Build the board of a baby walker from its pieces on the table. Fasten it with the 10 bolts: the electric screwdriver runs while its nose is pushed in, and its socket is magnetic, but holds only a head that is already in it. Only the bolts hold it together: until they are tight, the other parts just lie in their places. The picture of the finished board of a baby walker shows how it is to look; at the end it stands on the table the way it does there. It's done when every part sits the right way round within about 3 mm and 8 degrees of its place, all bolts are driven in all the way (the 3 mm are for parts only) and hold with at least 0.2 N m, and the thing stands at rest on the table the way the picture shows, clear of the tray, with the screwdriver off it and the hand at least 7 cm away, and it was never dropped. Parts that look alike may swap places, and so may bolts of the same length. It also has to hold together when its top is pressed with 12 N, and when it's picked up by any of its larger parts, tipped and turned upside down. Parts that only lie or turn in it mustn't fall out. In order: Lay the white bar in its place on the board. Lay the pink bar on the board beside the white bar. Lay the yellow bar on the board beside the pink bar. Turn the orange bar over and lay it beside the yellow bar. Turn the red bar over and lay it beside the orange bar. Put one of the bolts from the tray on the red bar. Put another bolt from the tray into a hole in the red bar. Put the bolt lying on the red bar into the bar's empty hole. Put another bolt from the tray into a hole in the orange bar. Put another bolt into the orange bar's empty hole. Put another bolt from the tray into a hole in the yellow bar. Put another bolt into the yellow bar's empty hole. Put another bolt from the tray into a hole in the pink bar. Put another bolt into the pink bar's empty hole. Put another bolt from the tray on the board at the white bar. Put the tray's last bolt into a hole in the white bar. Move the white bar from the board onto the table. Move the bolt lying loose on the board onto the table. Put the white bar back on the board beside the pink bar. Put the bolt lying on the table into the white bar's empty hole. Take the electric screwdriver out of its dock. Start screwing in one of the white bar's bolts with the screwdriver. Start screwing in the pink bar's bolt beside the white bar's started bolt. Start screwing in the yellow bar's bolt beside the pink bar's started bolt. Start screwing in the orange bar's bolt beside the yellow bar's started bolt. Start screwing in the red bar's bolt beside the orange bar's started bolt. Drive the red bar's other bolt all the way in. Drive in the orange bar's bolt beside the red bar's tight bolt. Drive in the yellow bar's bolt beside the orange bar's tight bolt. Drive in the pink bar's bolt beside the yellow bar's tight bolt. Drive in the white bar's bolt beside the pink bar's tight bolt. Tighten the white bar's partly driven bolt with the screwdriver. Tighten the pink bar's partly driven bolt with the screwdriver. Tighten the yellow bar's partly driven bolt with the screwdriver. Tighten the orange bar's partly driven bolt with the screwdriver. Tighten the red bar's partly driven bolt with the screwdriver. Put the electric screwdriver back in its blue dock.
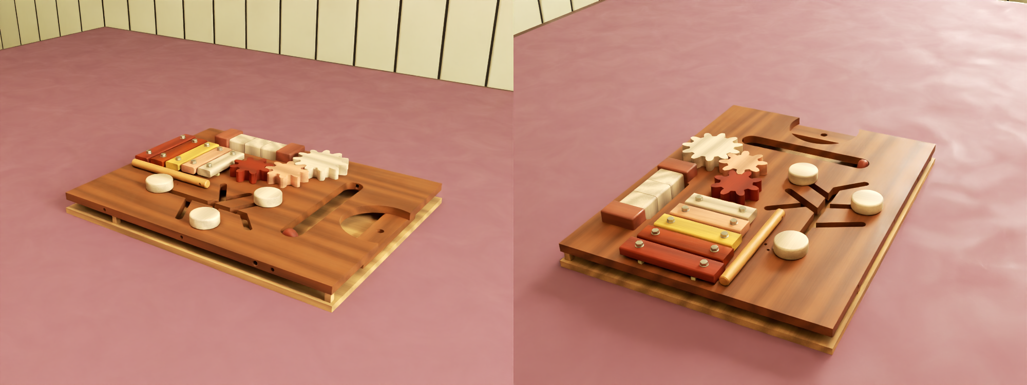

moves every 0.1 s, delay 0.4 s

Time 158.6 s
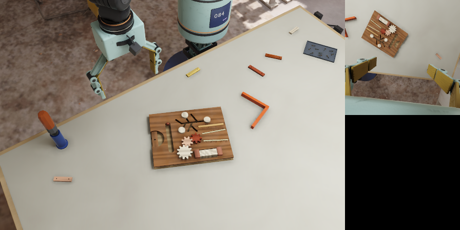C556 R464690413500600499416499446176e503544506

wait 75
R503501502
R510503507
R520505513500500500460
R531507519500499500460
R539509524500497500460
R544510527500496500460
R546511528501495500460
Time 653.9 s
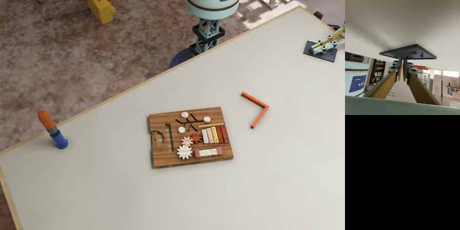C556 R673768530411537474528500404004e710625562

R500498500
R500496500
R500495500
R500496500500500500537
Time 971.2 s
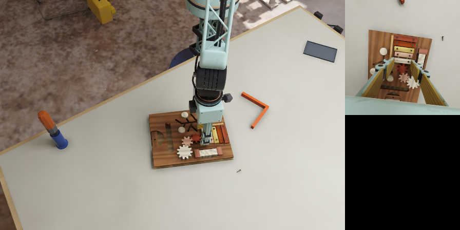C556 R528759407500600500513500401061e535570460

R500503500
R500502500
R500502500
R500502501
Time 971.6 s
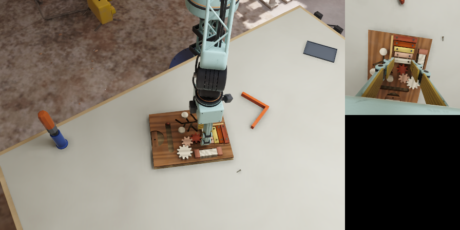C556 R528760407500600500513500401061e535570459

hold
R500501500
R500501500
hold
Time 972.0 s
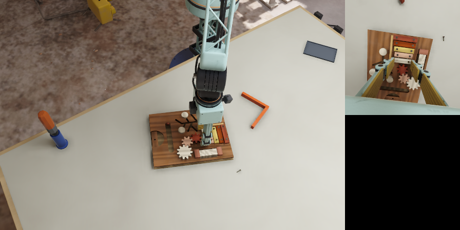C556 R528761407500600500513500401061e535571459

R500501500
hold
hold
hold
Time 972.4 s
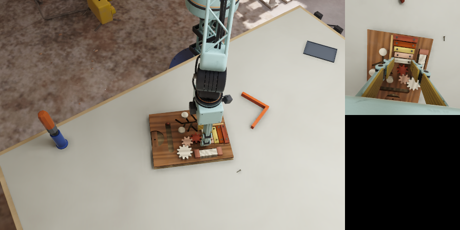C556 R528761407500600500513500401061e535571459

hold
hold
hold
hold
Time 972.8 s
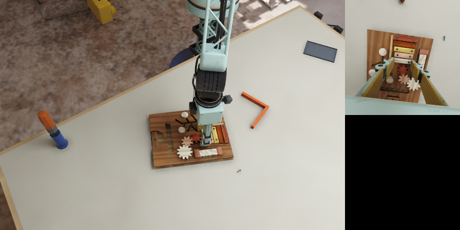C556 R528761407500600500513500401061e535571459

hold
hold
hold
hold
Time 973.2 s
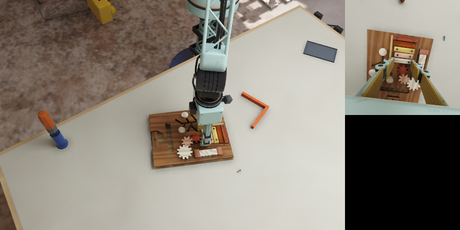C556 R528761407500600500513500401061e535571459

hold
hold
hold
hold
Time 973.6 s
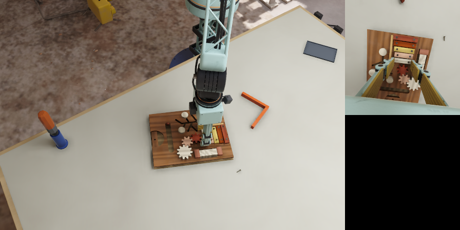C556 R528761407500600500513500401061e535571459

hold
hold
hold
hold
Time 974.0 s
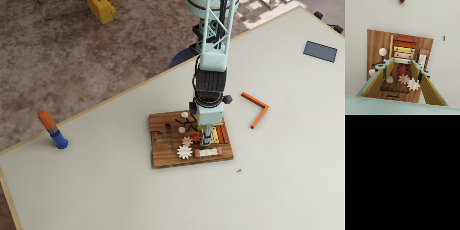C556 R528761407500600500513500401061e535571459

hold
hold
hold
hold
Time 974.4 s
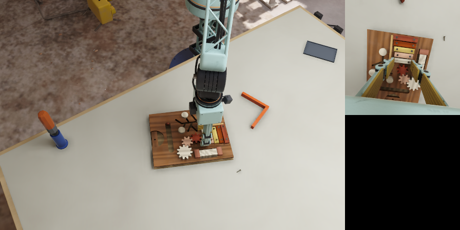C556 R528761407500600500513500401061e535571459

hold
hold
hold
hold
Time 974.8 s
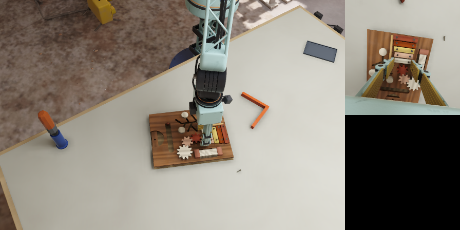C556 R528761407500600500513500401061e535571459

hold
hold
hold
hold
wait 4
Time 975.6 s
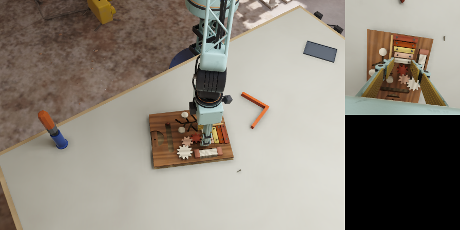C556 R528761407500600500513500401061e535571459

hold
hold
hold
hold
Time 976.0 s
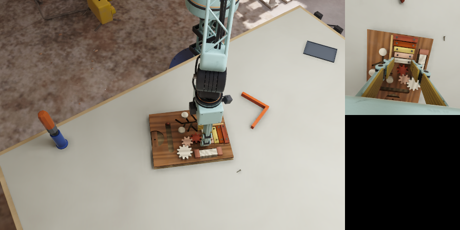C556 R528761407500600500513500401061e535571459

hold
hold
hold
hold
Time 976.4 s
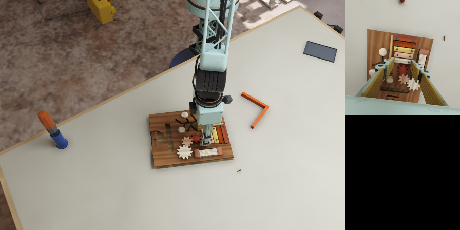C556 R528761407500600500513500401061e535571459

hold
R500500500500500500515
R500500500500500500504
hold
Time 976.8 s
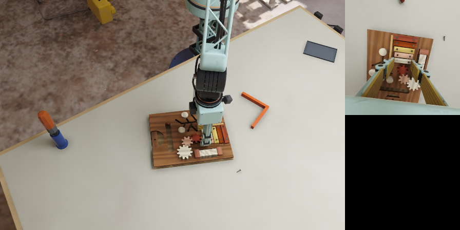C556 R528761407500600500513500401061e535571459

hold
hold
hold
hold
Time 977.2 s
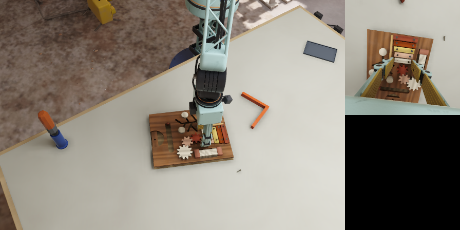C556 R528761407500600500513500401068e535571459

R500499500
R500498500
R500496500
R500495500
R500495499
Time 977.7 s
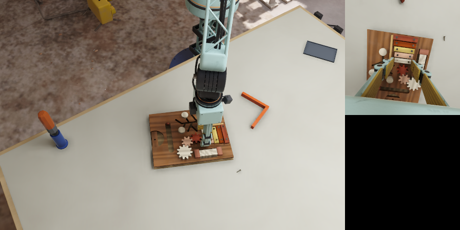C556 R528761407500600500513500401065e535571459

R500495499
R500495500
R500495500
hold
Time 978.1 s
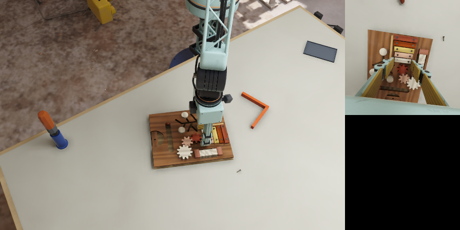C556 R528760407500600500513500401065e535570459

hold
hold
hold
hold
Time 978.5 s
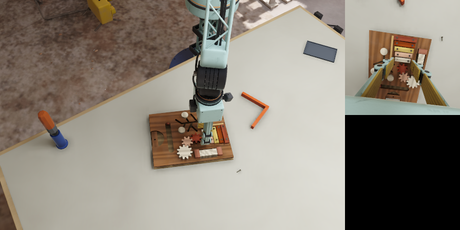C556 R528758407500600500513500401065e535568460

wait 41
R500496500
R502488499
R507485494498499503485
R514488488496497507500
R518494485495496510500
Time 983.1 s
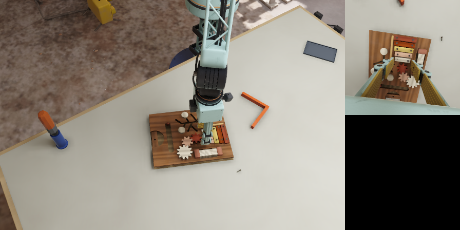C556 R528758407500600500513500401065e535569460

R516497486495496511500
R512499489495497510500
R511501491495497510500
R511501492495496510500
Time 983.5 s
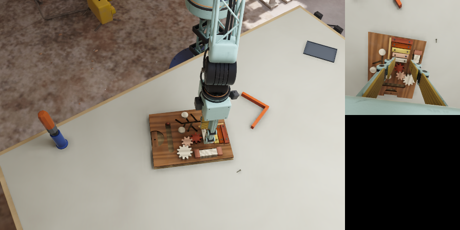C556 R532753404495600496516497401050e539564461

R512500491495496510500
R512499489495496511500
R513500488494496513500
R516501487493496515500
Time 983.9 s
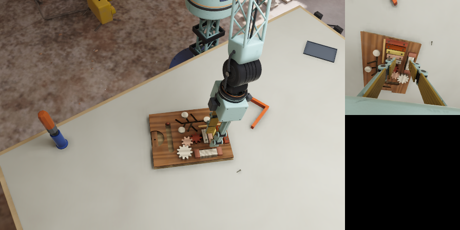C556 R537753400482598489521493402050e551564461

R518501485492495516500
R519501484492495518500
R519501484492495519500
R520501483492495519500
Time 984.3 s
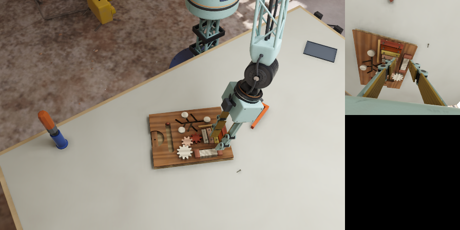C556 R543753396469593482528490404050e563566460

R519502483493495520500
R518504482493495520500
R519505483493495520500
R518506484492495520500
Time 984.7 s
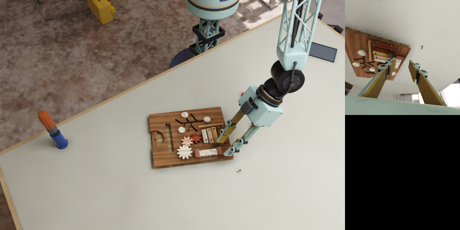C556 R550754391451582471536489407050e580574459

R518508485493495520500
R517511485493496520500
R517511485493496519500
R515515488494497516500
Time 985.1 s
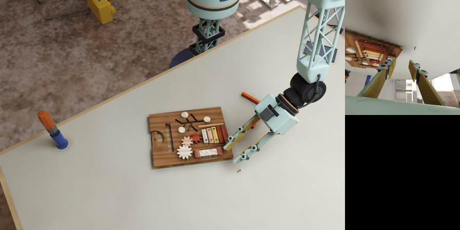C556 R556755385436568463543492410050e597588458

R512519491496498512500
R507520495497498507500
R504518497
R501511500
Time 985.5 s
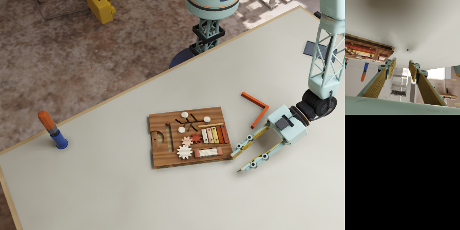C556 R564760378423545455550498413050e611610457

hold
hold
hold
hold
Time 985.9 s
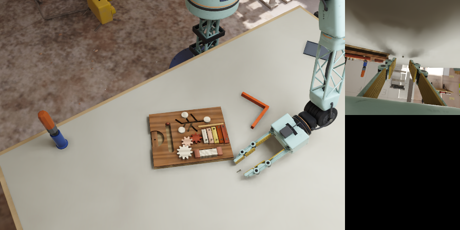C556 R566767376420537453550500414050e616626458

hold
hold
hold
hold
hold
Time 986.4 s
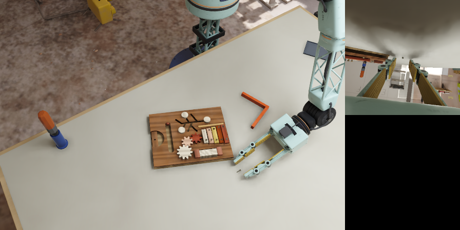C556 R566768376420537452551500414050e616627458

hold
hold
hold
R500500500500500500463
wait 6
R499502500
R498503500500501500500
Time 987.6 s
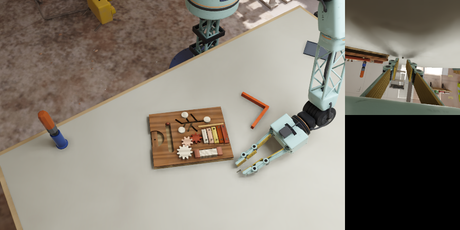C556 R566768376420537452551500414022e616627458

R498504500
R499504500
R499503500
R499502500
R499501500
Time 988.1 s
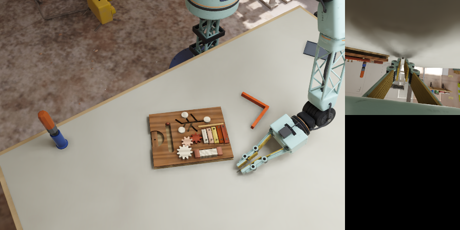C556 R566768376420537452551500414013e616628457

R499501500500500500487
hold
hold
hold
hold
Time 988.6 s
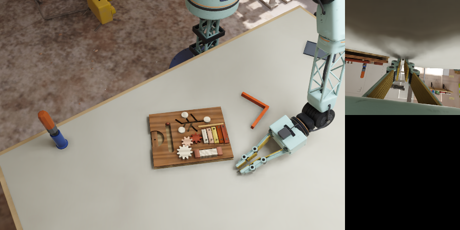C556 R566769376420537453550500414013e616629457

hold
hold
hold
R500501499500500500500
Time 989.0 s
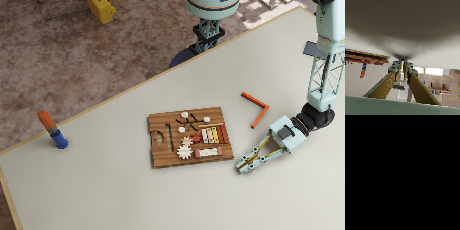C556 R565769376420537453550500414006e616629457

hold
hold
hold
hold
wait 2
